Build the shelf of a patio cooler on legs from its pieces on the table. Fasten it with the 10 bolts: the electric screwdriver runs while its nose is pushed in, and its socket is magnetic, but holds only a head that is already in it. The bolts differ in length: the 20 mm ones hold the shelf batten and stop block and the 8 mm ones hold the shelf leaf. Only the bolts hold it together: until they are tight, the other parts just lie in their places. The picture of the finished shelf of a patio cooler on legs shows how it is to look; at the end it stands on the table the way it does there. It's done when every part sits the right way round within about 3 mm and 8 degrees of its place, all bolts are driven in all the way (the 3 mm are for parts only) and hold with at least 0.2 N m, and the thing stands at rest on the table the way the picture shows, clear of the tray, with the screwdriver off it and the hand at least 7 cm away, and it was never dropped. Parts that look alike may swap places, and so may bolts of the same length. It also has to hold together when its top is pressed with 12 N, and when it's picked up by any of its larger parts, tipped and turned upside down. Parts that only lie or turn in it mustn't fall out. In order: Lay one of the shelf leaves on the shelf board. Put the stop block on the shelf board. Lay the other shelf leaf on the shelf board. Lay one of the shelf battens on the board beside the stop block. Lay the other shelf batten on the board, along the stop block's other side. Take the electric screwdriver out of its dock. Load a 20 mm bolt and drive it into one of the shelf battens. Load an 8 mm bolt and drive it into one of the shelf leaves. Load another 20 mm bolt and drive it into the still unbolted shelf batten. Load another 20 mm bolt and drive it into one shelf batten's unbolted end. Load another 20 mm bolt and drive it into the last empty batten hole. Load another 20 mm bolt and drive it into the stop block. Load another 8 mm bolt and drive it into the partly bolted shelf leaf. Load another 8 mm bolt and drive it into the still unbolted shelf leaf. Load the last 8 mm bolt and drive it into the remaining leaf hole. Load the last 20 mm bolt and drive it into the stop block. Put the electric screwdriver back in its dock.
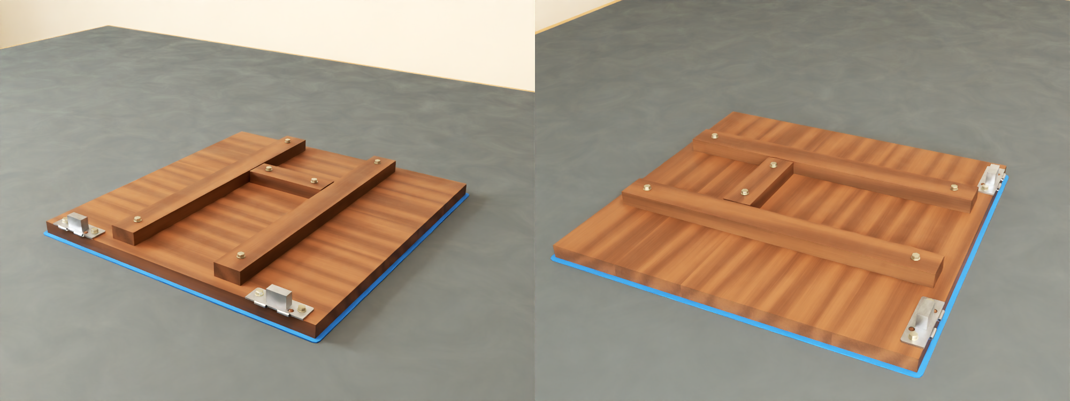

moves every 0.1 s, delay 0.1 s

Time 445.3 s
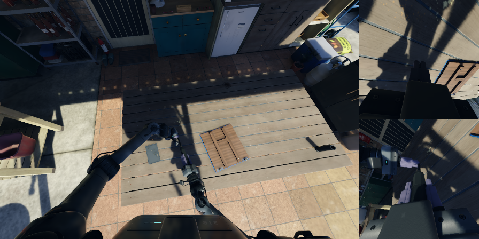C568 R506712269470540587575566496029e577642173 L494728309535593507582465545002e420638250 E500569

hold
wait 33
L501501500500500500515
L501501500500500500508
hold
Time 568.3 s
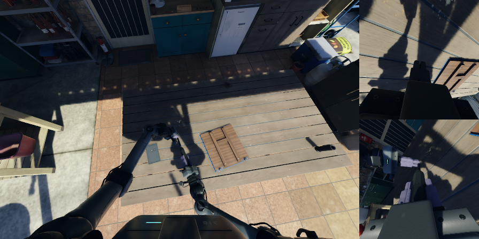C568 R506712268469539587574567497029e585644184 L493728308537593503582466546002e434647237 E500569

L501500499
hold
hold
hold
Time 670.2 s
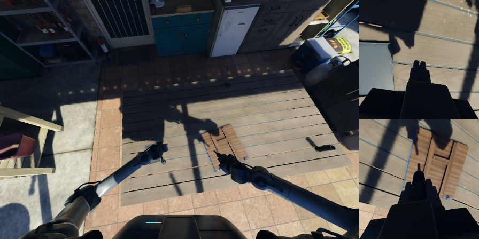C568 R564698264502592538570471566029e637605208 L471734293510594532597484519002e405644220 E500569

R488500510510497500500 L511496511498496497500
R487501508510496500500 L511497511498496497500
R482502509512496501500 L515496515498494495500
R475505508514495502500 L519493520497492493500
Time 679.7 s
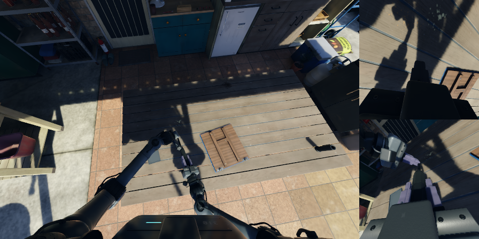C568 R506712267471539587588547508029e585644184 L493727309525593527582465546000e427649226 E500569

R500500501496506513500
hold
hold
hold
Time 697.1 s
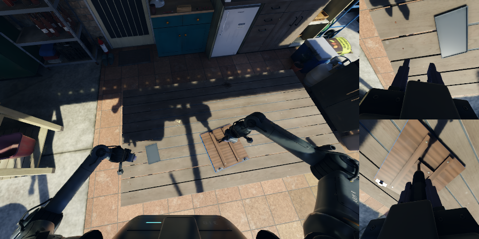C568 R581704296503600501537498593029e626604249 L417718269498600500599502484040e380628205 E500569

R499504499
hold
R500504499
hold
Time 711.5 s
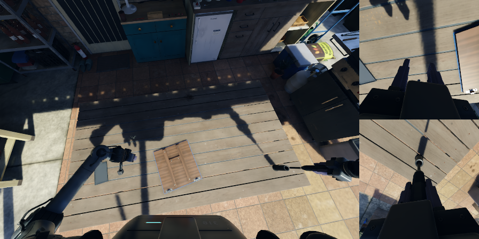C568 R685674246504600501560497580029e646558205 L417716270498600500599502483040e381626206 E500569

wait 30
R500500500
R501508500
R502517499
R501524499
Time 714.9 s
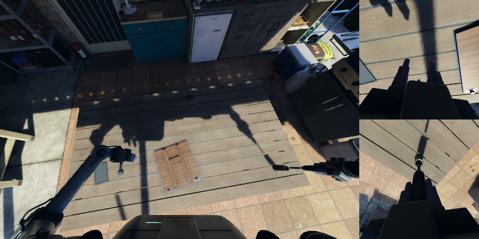C568 R686677246504600501560497580029e647560207 L418716270498600500599502483040e381626206 E500569

R500528499
R500531500
R501532500
R501531500
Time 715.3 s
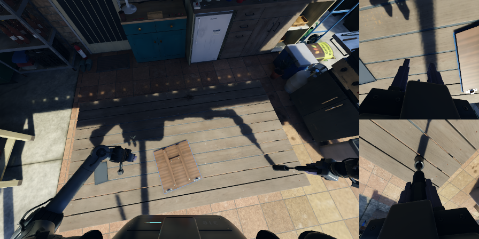C568 R686690246504600501560497580029e646569212 L417716269498600500599502483040e381626206 E500569

R500529499
R500524500
R501517500
R501508500
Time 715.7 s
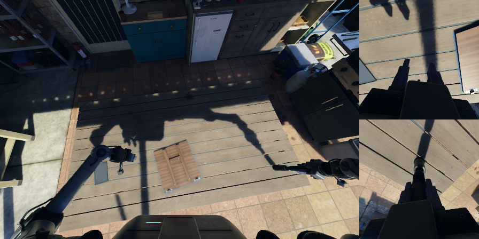C568 R686703246504600501560497580029e645578216 L417716270498600500599502483040e381626206 E500569

hold
hold
hold
hold
R501501501
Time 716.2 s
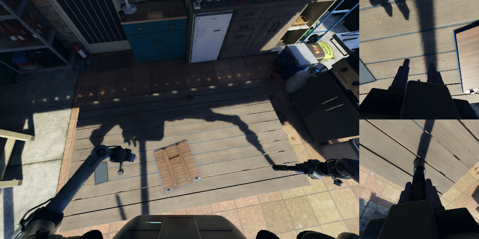C568 R686704245504600501560497580029e645579217 L417716270498600500599502483040e381626206 E500569

R501503501
R500504500
R501504500
R501504500
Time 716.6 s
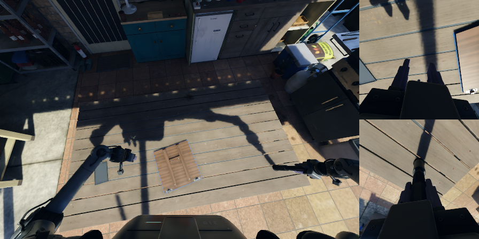C568 R686706245504600501560497580029e644581218 L417716269498600500599502483040e381626206 E500569

R500504501
R500504501
R500505501
R500499500
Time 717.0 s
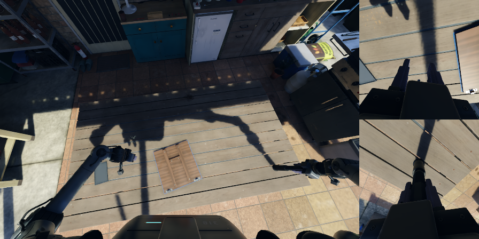C568 R686707246503600501560498580029e644582218 L418716270498600500599502483040e381626206 E500569

hold
hold
hold
hold
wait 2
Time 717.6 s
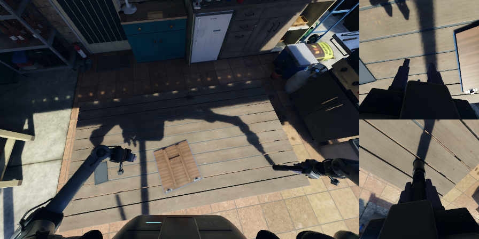C568 R686707246504600501560497580029e644582218 L417716270498600500599502483040e381626206 E500569

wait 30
R500500500500500500529
hold
hold
hold
hold
hold
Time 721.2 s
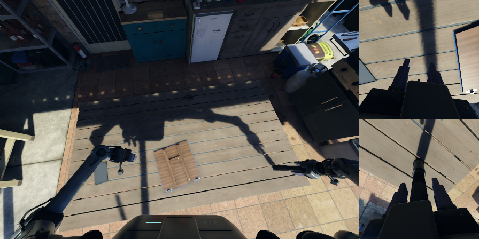C568 R686707246504600501560497580058e644582218 L417716270498600500599502483040e381626206 E500569

R500499500
R501492500
R501483500
R501474500
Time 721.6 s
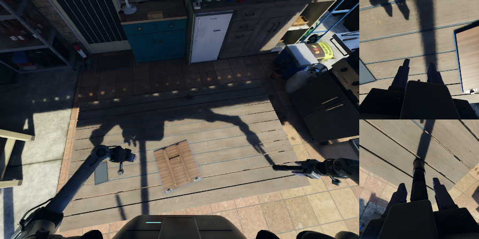C568 R686704246504600501560497580058e645579217 L417716270498600500599502483040e381626206 E500569

R500469499
R500467500
R499469500
R499475500
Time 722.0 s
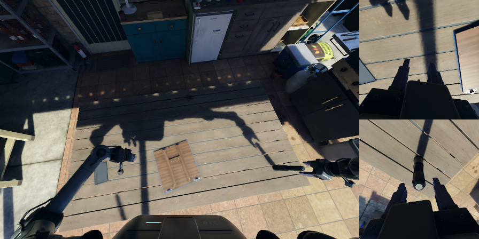C568 R686690246504600501560497580058e646567211 L418716270498600500599502483040e381626206 E500569

R499482499
R500490500
hold
hold
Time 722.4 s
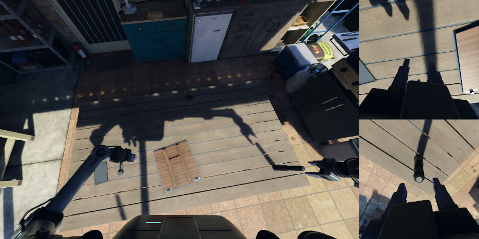C568 R686684246504600501560497580058e647564209 L418716270498600500599502483040e381626206 E500569

hold
hold
hold
hold
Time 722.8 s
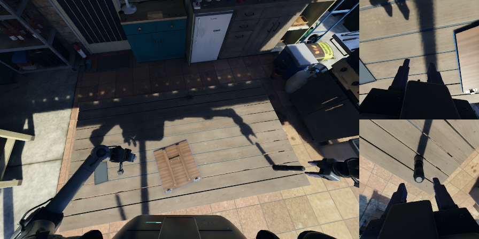C568 R686685246504600501560497580058e647564209 L417716270498600500599502483040e381626206 E500569

hold
hold
hold
hold
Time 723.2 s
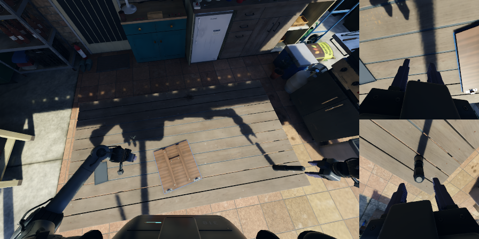C568 R686685246504600501560497580058e647564209 L417716270498600500599502483040e381626206 E500569

done
